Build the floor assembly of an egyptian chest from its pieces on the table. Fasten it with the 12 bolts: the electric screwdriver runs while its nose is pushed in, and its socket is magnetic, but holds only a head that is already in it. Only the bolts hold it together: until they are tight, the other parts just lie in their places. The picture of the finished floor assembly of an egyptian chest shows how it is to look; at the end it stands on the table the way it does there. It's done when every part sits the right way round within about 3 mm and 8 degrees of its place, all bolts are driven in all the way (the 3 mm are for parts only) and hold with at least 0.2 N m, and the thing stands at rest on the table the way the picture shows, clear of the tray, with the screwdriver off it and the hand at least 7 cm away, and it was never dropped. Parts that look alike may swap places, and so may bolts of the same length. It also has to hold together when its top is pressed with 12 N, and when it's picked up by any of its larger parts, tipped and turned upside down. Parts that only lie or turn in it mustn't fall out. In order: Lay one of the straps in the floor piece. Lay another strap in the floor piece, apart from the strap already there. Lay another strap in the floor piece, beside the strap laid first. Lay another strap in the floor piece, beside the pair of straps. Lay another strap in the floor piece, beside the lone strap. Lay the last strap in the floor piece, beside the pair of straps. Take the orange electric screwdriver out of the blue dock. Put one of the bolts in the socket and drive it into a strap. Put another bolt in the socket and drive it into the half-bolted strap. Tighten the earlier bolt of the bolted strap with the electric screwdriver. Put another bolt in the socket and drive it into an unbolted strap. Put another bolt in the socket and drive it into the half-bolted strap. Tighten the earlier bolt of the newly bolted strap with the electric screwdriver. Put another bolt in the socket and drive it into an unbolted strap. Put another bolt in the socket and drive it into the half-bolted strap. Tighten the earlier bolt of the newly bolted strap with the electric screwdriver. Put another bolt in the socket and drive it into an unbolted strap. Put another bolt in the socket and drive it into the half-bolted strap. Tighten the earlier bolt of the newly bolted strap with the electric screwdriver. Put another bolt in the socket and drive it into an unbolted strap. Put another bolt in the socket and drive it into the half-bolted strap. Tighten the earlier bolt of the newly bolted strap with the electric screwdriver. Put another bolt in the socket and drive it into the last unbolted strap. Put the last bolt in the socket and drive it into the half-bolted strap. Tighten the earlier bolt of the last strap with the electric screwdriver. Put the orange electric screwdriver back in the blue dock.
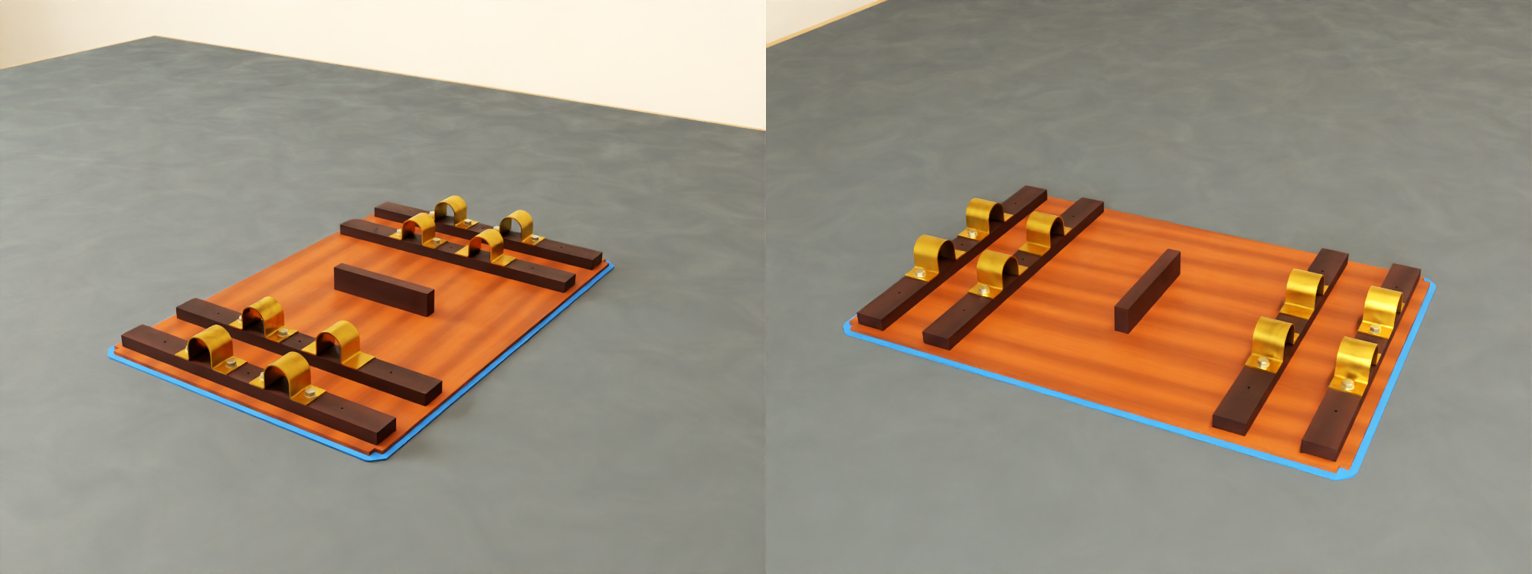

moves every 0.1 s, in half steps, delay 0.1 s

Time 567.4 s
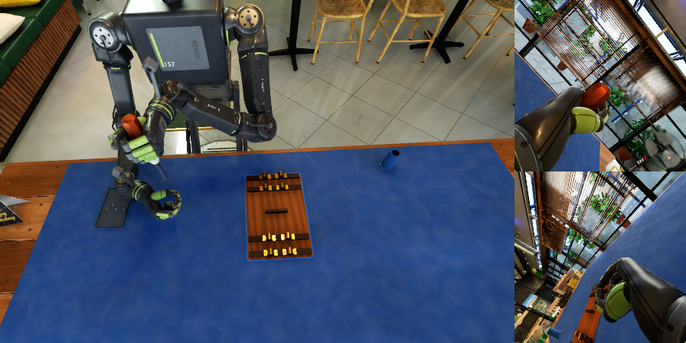C557 R439675335599494511511500401000t518539606i519551608m506545564r490542557l478542552e370684427 L423602327425496434434513574000t535436602i520463569m505464569r491468564l478470562e498657391

Ri501497499 Lm500490490
hold
hold
hold
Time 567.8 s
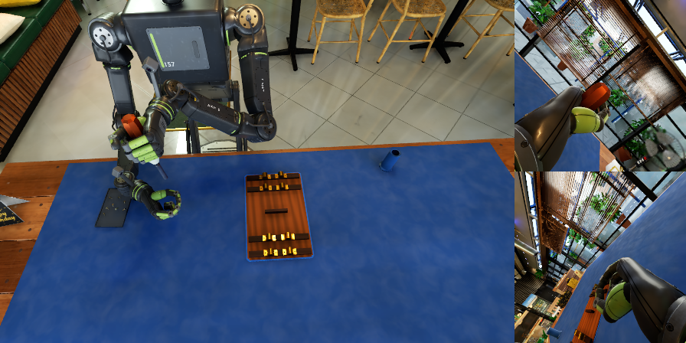C557 R439676335599494511511500401000t518539606i520551608m506545564r490542557l478542552e370684427 L423602327425496434434513574000t535436602i520463569m505464569r491468564l478470562e498657391

hold
Rt500503499i500496497
Lm500490489
hold
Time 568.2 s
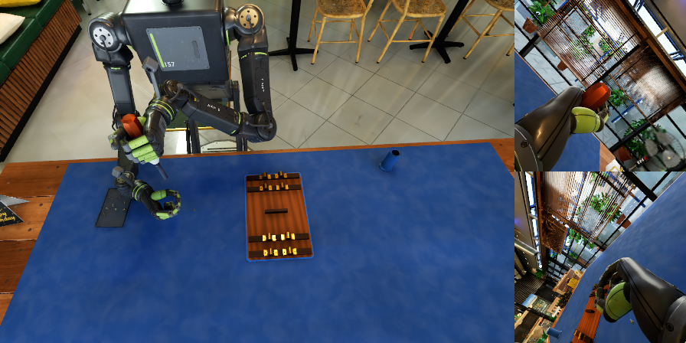C557 R439676335599494511511500401000t518540605i520550607m506545564r490542557l478542552e370684427 L423602327425496434434513574000t535436602i520463569m505464569r491468564l478470562e498657391

Ri501496498 L500504503500498500500
L500514503499496499500
L498534504499492496500e500518514
L498550504497488494500r498489488
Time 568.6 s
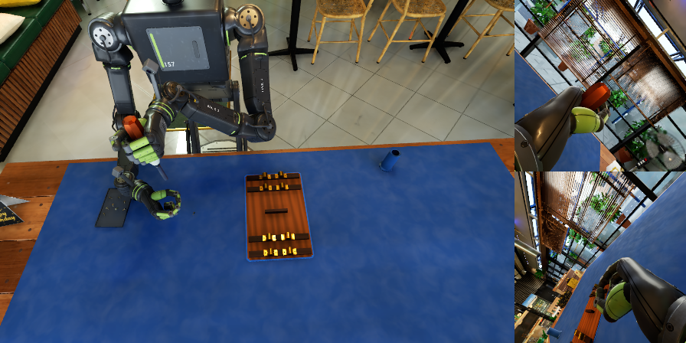C557 R439676335599494511511500401000t518540605i520550608m506545563r490542557l478542552e370684427 L423603327426496433433513573000t535436602i520463569m506464568r491468564l478470562e498659392

L497562503494486494500e495532527
L496566504494484494500
L498562504497486494500l499490484e495526527
L498552504499490496500
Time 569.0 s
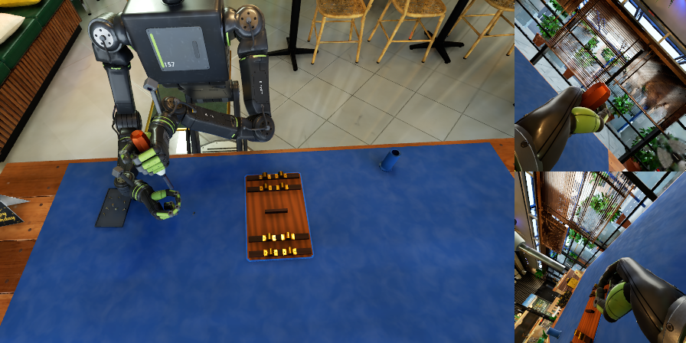C557 R439676335599494511511500401000t518540605i520550608m506545563r490542557l478542552e370684427 L423619327434496425426519565000t535436602i520463569m506464568r491468564l478470562e497667400

L501540501
L503530500i502490490
L503518500
L501510501
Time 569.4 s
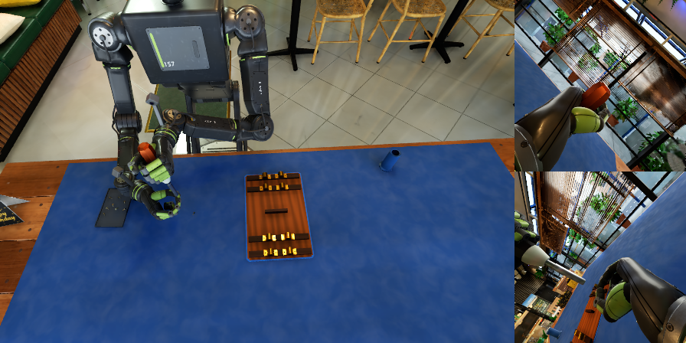C557 R439676335599494511511500401000t518540605i520550608m506545563r490542557l478542552e370684427 L423627326436496423424520562000t535436602i520463569m506464568r491468564l478470562e497669403

L501504501e504500499
L501502501r499488488
hold
Li501490489
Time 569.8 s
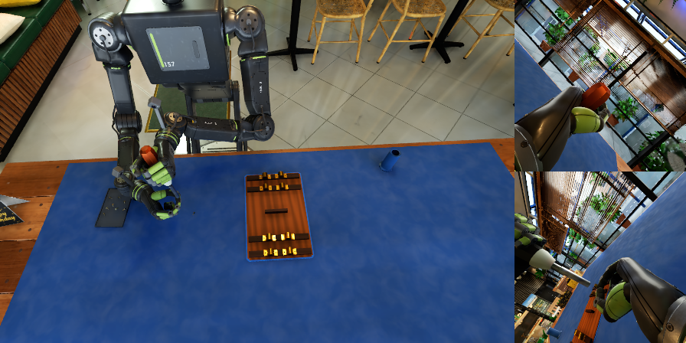C557 R439676335599494511511500401000t518540605i520550608m506545563r490542557l478542552e370684427 L423629326436496423424520562000t535436602i520463569m506464568r491468564l478470562e498670403

Ll500489484
hold
hold
hold
hold
hold
hold
hold
hold
Lm500490490
Li501490489
hold
hold
hold
hold
hold
hold
Ll499490484
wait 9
Lm499490489
L503498503500498500500
L507498502500498503500l500489484
L513496502501498507500
L521496499502496514500
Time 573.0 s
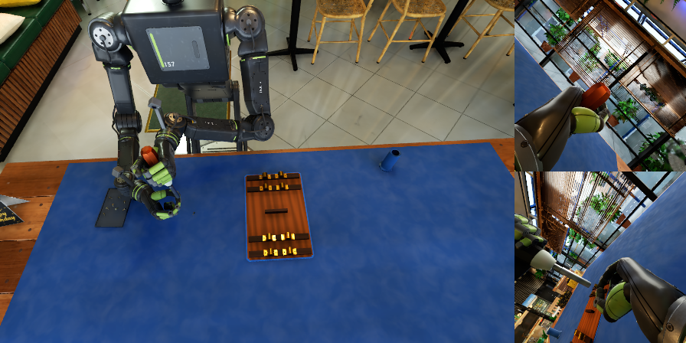C557 R439676335599494511511500401000t518540605i520550608m506545563r490542557l478542552e370684427 L424629326437495423423519561000t535436602i520463569m505464568r491468564l478470562e498670404

L524496499502494517500e501506507
L523496498501494516500
L518496499501496513500
L510498499501498507500
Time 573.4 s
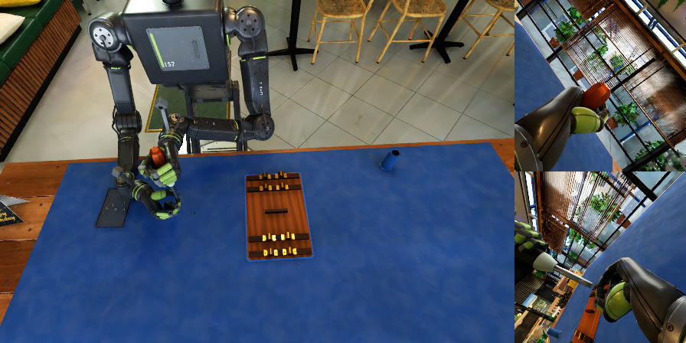C557 R439675335599494511511500401000t518540605i520550608m506545563r490542557l478542552e370684427 L429628325441488420419509558000t535436602i520463569m505464568r491468564l478470562e498672406

L504498502
Lm500490490
L500498503
L500498503501500501500
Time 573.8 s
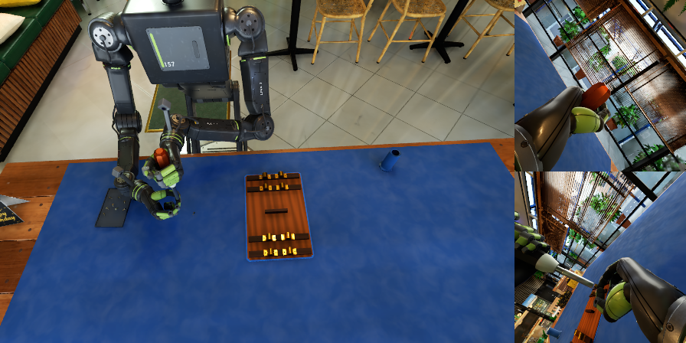C557 R439676335599494511511500401000t518540605i520550608m506545563r490542557l478542552e370684427 L430629325442487420419507558000t535436602i520463569m505464568r491468564l478470562e498672406

hold
L501496501
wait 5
Ll499490484
hold
hold
Lm500490489
hold
L501498501
hold
L501500501
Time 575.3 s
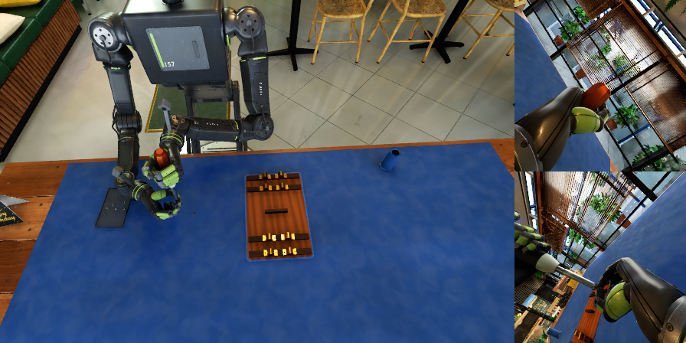C557 R439675335599494511511500401000t518540605i520550608m506545563r490542557l478542552e370684427 L430629325442486420419506558000t535436602i520463569m505464568r491468564l478470562e497672406

hold
L500500503501502499500
hold
L500498503500504497500l500489484
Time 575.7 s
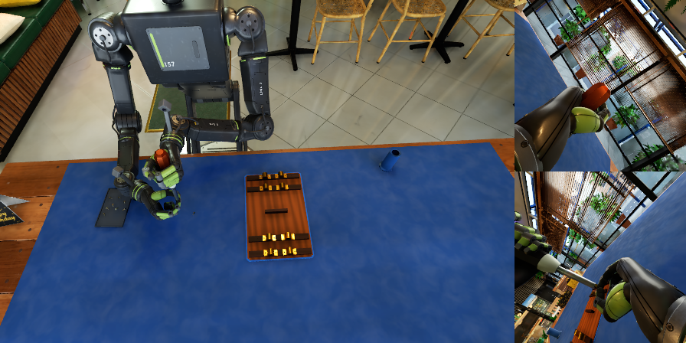C557 R439676335599494511511500401000t518540605i520550608m506545563r490542557l478542552e370684427 L429629325441486420419506559000t535436602i520463569m505464568r491468564l478470562e498672407

L501496504499506499500
L501496504500506500500
L501498504501506499500i501491488r498488489
L498498504
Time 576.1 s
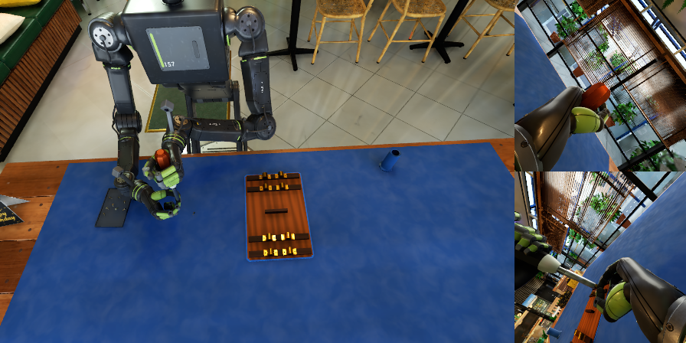C557 R439676335599494511511500401000t518540605i520550608m506545563r490542557l478542552e370684427 L429630325438486423422507562000t535436602i520463569m506464568r491468564l478470562e500672407

L498496504500500500500
L500496503500496500500
L500498500501494499500
L501498499503492500500
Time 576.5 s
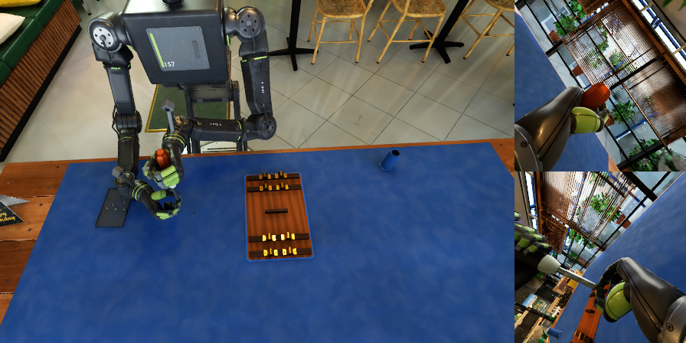C557 R439676335599494511511500401000t518540605i520550608m506545563r490542557l478542552e370684427 L429630326438486423422507562000t535436602i520463568m506464568r491468564l478470562e499672407

L503496497503492500500r499488488
L504496499501492499500e493496493
L504496499500494500500i501490489m500490490
L506498500500494500500
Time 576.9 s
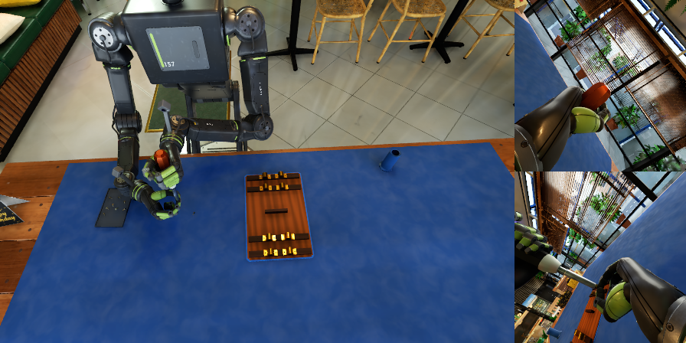C557 R439676335599494511511500401000t518540605i520550608m506545563r490542557l478542552e370684427 L430630325443487419418506557000t535436602i520463568m506464568r491468564l478470562e497672406

L504496502503494500500
L503496503503494500500
hold
L500498503501502499500
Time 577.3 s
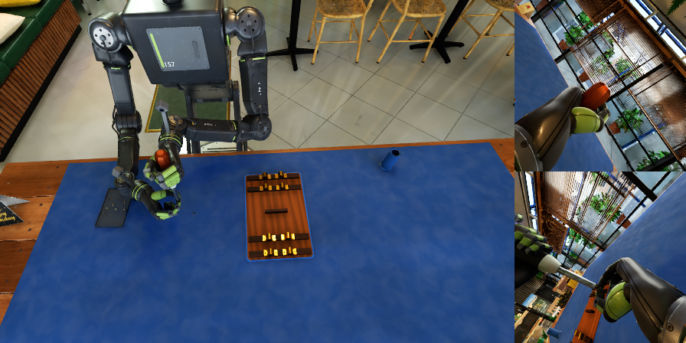C557 R439675335599494511511500401000t518540605i520550608m506545563r490542557l478542552e370684427 L430630324446487417416506554000t535436602i520463568m506464568r491468564l478470562e495672406

L498498504501504499500l499490484
L498498504499506499500
L498496504499508499500
L498496504500508500500
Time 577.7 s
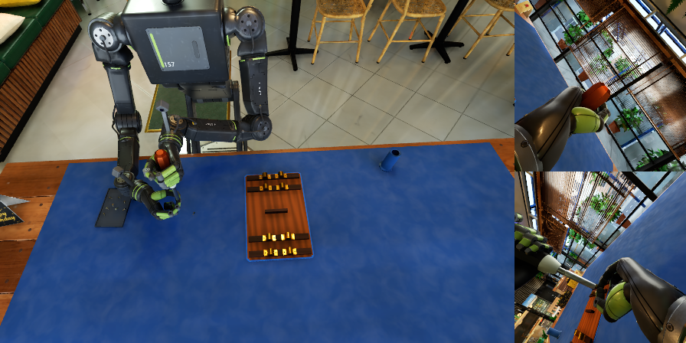C557 R439676335599494511511500401000t518540605i520550608m506545563r490542557l478542552e370684427 L430630325444486418417506556000t535436602i520463568m506464568r491468564l478470562e496673407

L496496504501510499500
L497498506500516497500i502490489
L500496506499514499500
L501498504
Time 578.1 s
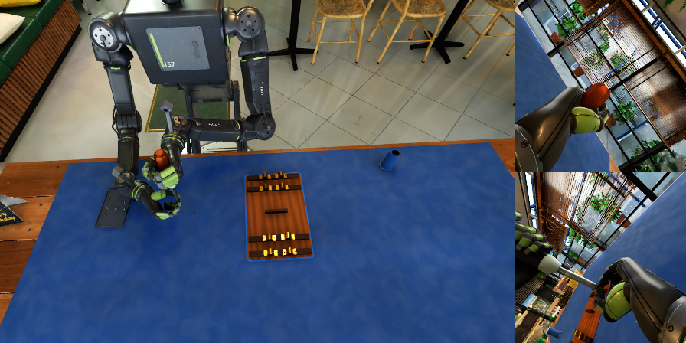C557 R439676335599494511511500401000t518540605i520550608m506545563r490542557l478542552e370684427 L429630325437486423422507562000t535436602i520463568m506464568r491468564l478470562e500672407

L504498502501494499500
L504498499503482500500i501490489e475500497
L506496497503476500500l500489484
L506496497503478500500
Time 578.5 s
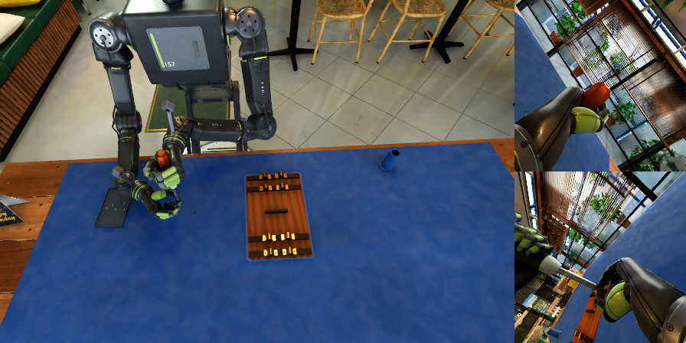C557 R439675335599494511511500401000t518540605i520550608m506545563r490542557l478542552e370684427 L430630325440486421420506560000t535436602i520463568m506464568r491468564l478470562e499672407

L504498499
L500498500500500500500
L498496504500508500500
L498494507501512499500
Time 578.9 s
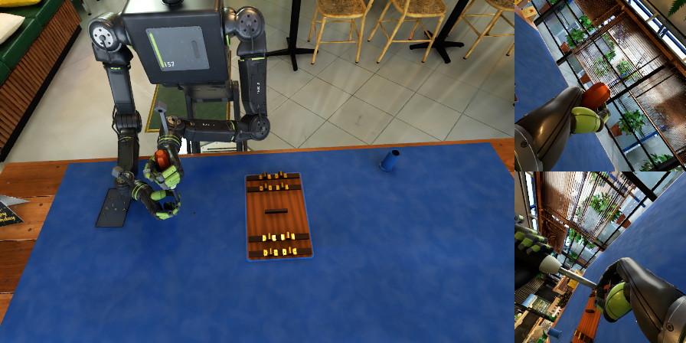C557 R439676335599494511511500401000t518540605i520550608m506545563r490542557l478542552e370684427 L430630324447486416415506553000t535436602i520463568m506464568r491468564l478470562e495673407

L500492506501510499500
L500490503
L500488503500502500500
L501484504
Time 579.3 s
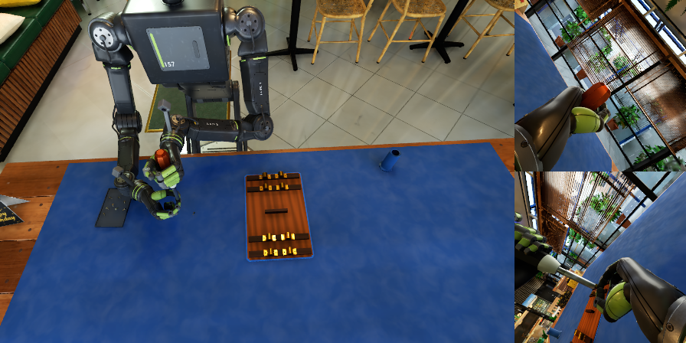C557 R439675335599494511511500401000t518540605i520550608m506545563r490542557l478542552e370684427 L430629325442487419418506557000t535436602i520463568m506464568r491468564l478470562e497672407

L503484503
L501486501m499490490
L501490501
hold
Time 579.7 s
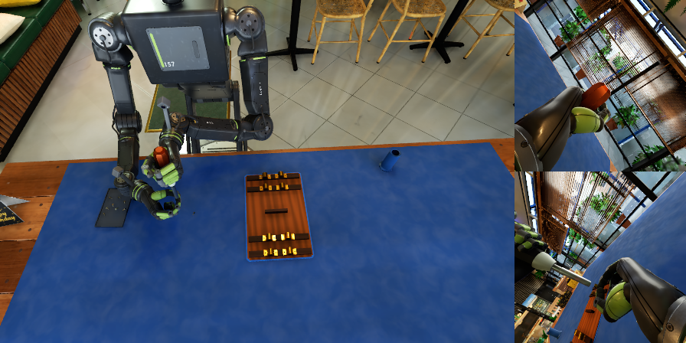C557 R439675335599494511511500401000t518540605i520550608m506545563r490542557l478542552e370684427 L430627325442486420419506558000t535436602i520463568m505464569r491468564l478470562e497672406

hold
hold
Ll499490484
hold
hold
hold
hold
hold
Lm500490489
hold
hold
hold
Ll500489484
hold
hold
hold
hold
Li501490490
hold
Lm500490490
hold
hold
hold
hold
Li501490489r498489488
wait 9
Lr499488488
Ll499490484
hold
hold
L501498501
L504500502500502500500e510496496
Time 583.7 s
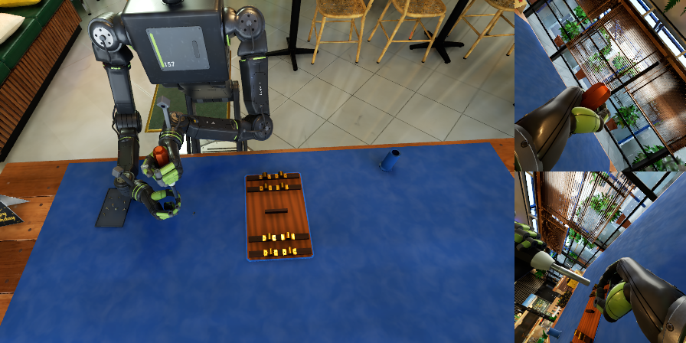C557 R439676335599494511511500401000t518540605i520550608m506545563r490542557l478542552e370684427 L430627325442486420419506558000t535436602i520463569m506464569r491468564l478470562e497672406

L504502502501502501500
L504502502501502501500
L504504502501502501500
L504502502
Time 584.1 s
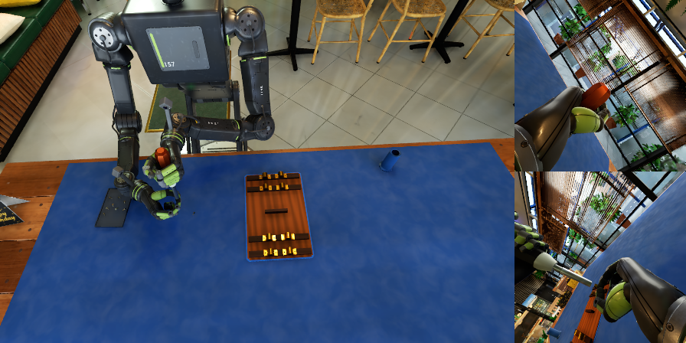C557 R439676335599494511511500401000t518540605i520550608m506545563r490542557l478542552e370684427 L431628325441485421420505559000t535436602i520463569m506464569r491468564l478470562e498672406

L503500500m500490489
hold
L500498503l500490483
L500498503
hold
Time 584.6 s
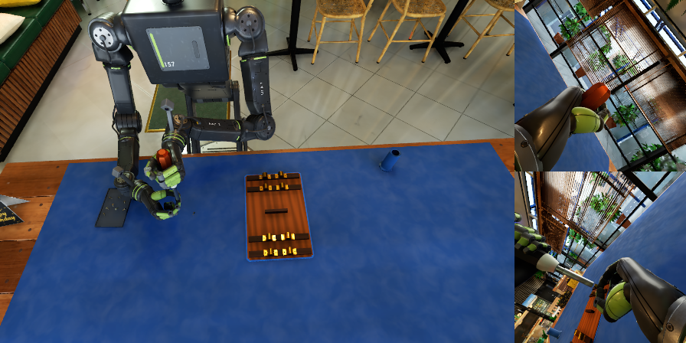C557 R439675335599494511511500401000t518540605i520550608m506545563r490542557l478542552e370684427 L431629325441485421420505559000t535436602i520463569m506464568r491468564l478470562e499672406

hold
Ll500489484
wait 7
Lm499490490
Li502490489
L500498503
L500500503
hold
hold
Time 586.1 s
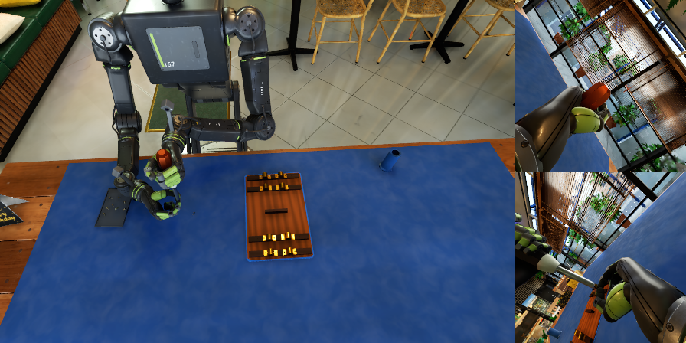C557 R439676335599494511511500401000t518540605i520550608m506545563r490542557l478542552e370684427 L431629325441485421420505559000t535436602i520463569m505464568r491468564l479470562e499672407

L500500503501502499500
L500500503501504499500m500490490
L500498503500506500500i501490489
L501496504500506500500
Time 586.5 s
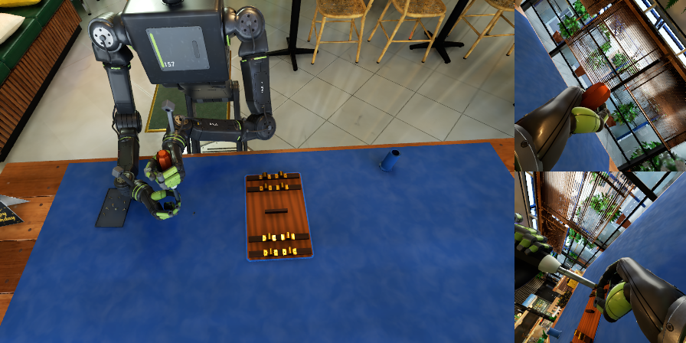C557 R439676335599494511511500401000t518540605i520550608m506545563r490542557l478542552e370684427 L430629325439485422421505561000t535436602i520463569m505464568r491468564l479470562e500672407

L501496504500506500500
L500496506
L500498506501502499500
L500498503501498499500
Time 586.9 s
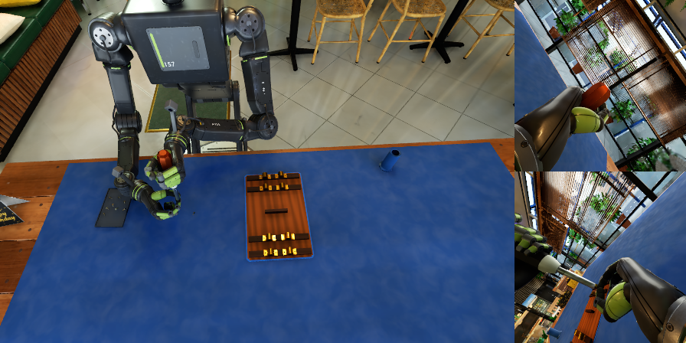C557 R439676335599494511511500401000t518540605i520550608m506545563r490542557l478542552e370684427 L430629326436485424423505564000t535436602i520463569m505464568r491468564l479470562e501672407

L501498501501496499500
L500498500501494499500
L501496499501492499500
L501496499501492499500
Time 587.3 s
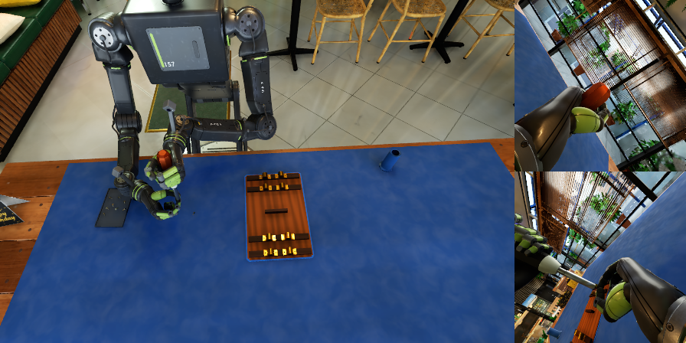C557 R439676335599494511511500401000t518540605i520550608m506545563r490542557l478542552e370684427 L430630325439486422421505561000t535436602i520463569m505464568r491468564l479470562e500673407

L504496499501494501500
L504498499501494501500
L506498500501492499500l499490485e493498496
L504498502501494499500
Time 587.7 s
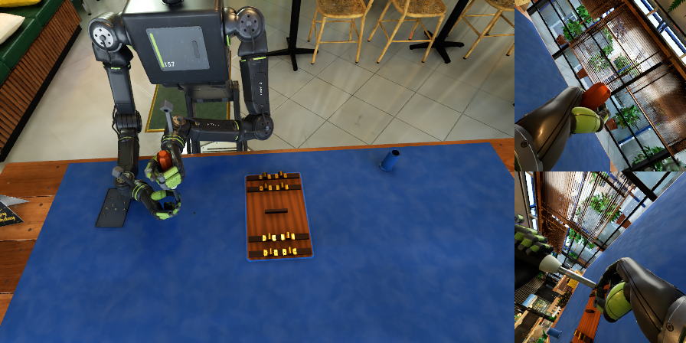C557 R439676335599494511511500401000t518540605i520550608m506545563r490542557l478542552e370684427 L431630324444486418417504556000t535436602i520463569m505464568r491468564l478470562e497673407

L503496503501496499500
hold
L500496506500502500500
L497496506500506500500
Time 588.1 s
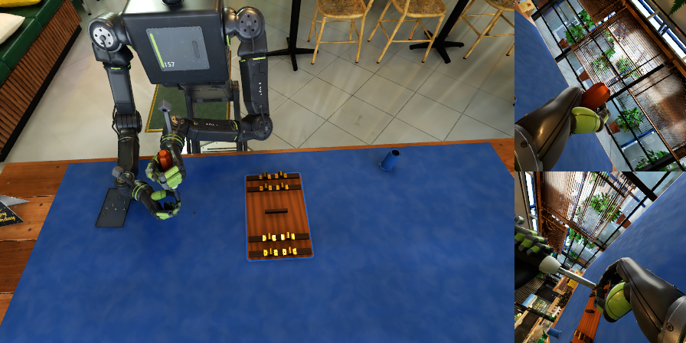C557 R439675335599494511511500401000t518540605i520550608m506545563r490542557l478542552e370684427 L432630324445486417416504555000t535436602i520463569m505464569r491468564l478470562e496673407

L497498503501506499500
L497498503501508499500
L498496504500510500500
L498496504499512499500
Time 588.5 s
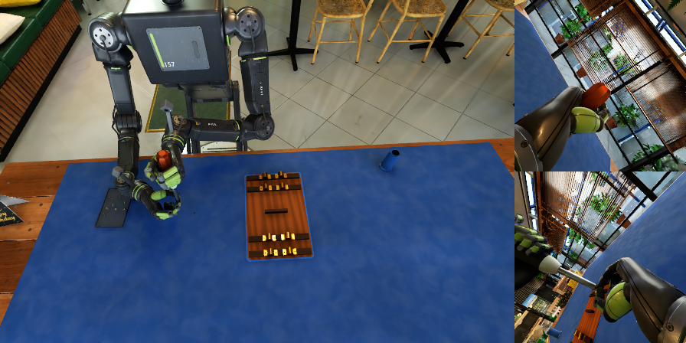C557 R439676335599494511511500401000t518540605i520550608m506545563r490542557l478542552e370684427 L430630325441486421420504559000t535436602i520463569m505464569r491468564l478470562e498673407

L497498506499514499500i501490488
L498498507499510499500
L503498503501502499500
L504496499503490500500e487498495
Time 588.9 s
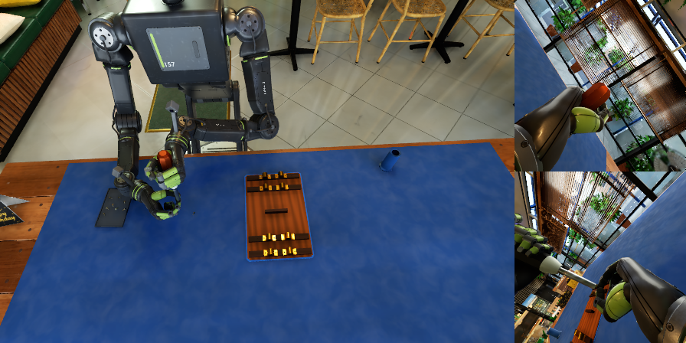C557 R439676335599494511511500401000t518540605i520550608m506545563r490542557l478542552e370684427 L430630326435485425424505565000t535436602i520463568m505464569r491468564l478470562e502673407

L506496497503480500500
L506498497503478500500
L506498497503480500500l500489484
L503496500503492500500i501490489
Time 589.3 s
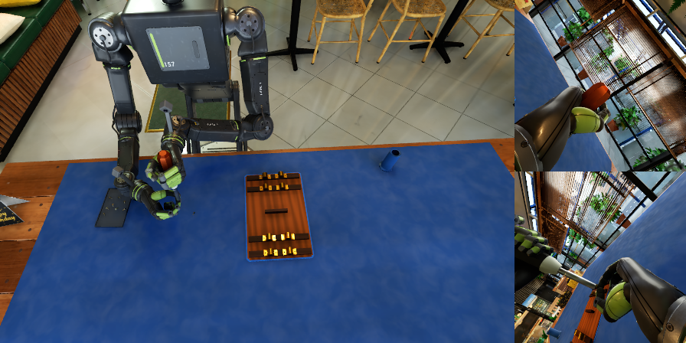C557 R439676335599494511511500401000t518540605i520550608m506545563r490542557l478542552e370684427 L432630324447486417416504553000t535436602i520463568m505464568r491468564l478470562e495673407

L500496503501506499500
L498496504499512499500
L498494504499512499500e523494495
L498492504
